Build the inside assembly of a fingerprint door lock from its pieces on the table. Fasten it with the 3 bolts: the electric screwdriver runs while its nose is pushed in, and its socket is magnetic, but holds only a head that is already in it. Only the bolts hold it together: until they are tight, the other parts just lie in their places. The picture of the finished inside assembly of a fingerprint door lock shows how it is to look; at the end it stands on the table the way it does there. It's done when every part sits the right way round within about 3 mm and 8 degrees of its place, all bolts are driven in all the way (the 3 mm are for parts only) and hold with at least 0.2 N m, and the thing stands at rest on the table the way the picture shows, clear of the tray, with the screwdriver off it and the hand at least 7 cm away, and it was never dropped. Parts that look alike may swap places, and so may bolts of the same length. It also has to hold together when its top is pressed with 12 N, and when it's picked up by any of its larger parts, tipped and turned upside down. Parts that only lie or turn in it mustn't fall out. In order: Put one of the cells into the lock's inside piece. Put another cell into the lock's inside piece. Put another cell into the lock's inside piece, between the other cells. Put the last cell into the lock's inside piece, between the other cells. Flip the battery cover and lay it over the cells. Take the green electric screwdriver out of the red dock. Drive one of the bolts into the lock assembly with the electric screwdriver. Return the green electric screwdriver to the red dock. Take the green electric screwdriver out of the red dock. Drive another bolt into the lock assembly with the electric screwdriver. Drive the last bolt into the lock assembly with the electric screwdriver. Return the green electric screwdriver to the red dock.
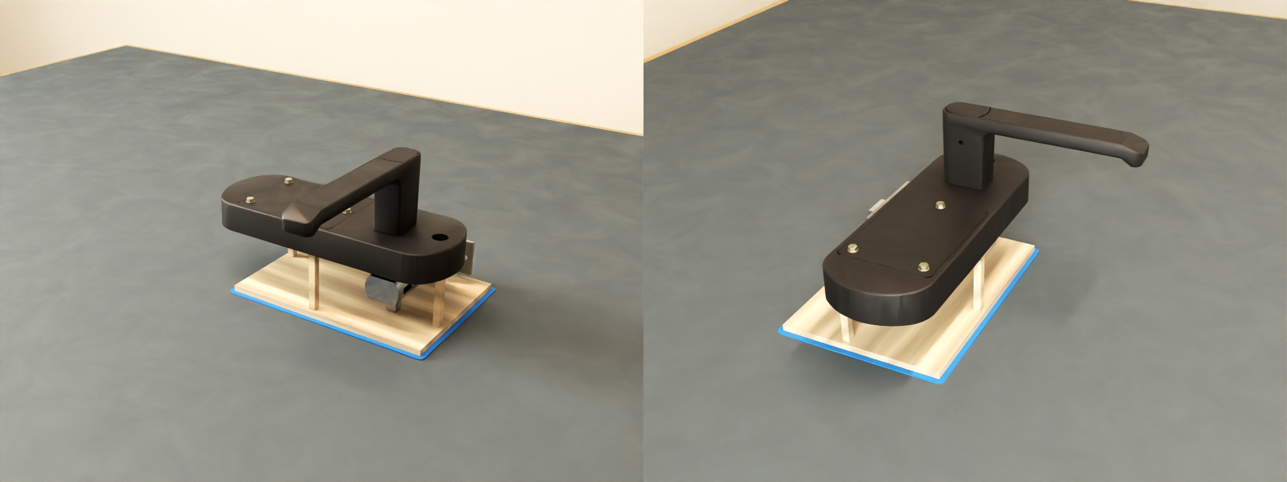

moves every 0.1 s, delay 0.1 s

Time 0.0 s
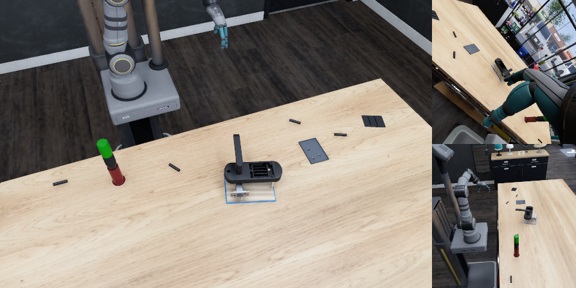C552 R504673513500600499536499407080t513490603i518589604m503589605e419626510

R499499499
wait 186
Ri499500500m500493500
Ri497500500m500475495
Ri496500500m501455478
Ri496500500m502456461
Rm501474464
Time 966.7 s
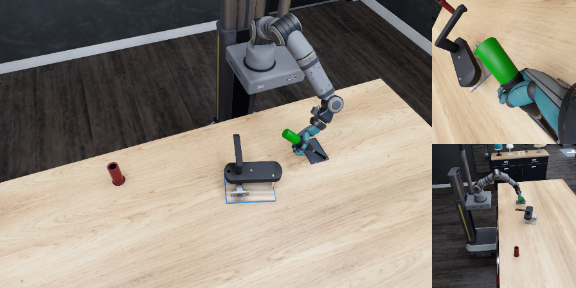C552 R581739427478531407442572538000t513542601i519548602m504533601e562656499

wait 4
R500499500
R501499500
R502499501m501506504
R503499501
hold
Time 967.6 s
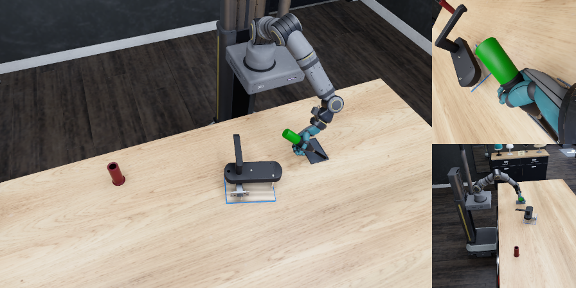C552 R581738428478531407442572538000t513542600i519548602m504533601e562656499

hold
R502500500
hold
hold
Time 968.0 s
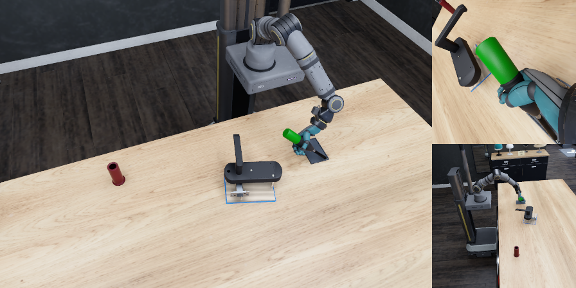C552 R581738428478531407442572538000t513542600i519548602m504533601e562656499

hold
hold
hold
hold
hold
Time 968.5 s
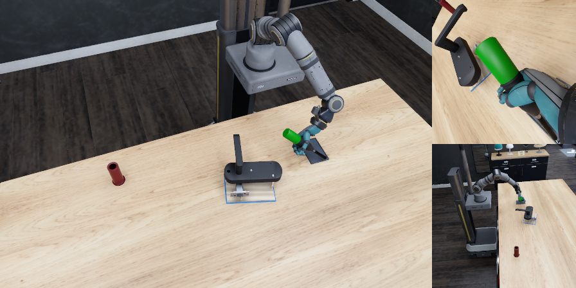C552 R581738428478531407442572538000t513542600i519548602m504533601e562656499

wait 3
R501500500501501500500
R500501501503503499500
R499502501507506498500
R498504502511509497500
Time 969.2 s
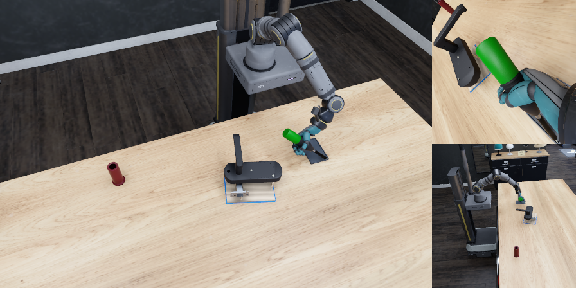C552 R581739428477533408443571540000t513542600i519548602m504533601e562656499

R497505502514511496500
R497505502513510495500
R498504501
R500501500501502498500
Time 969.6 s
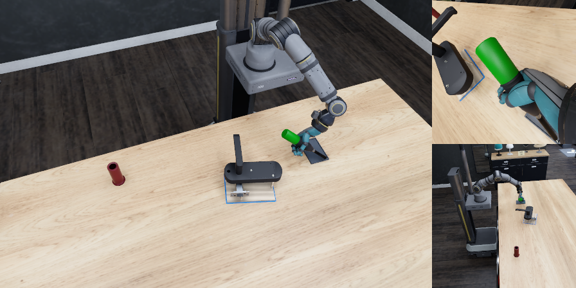C552 R580741429469547417451567556000t513542600i519548602m504533601e560659497

R501499499494496501500
R502497499488492502500
R503496498485489502500
R503497499485490500500
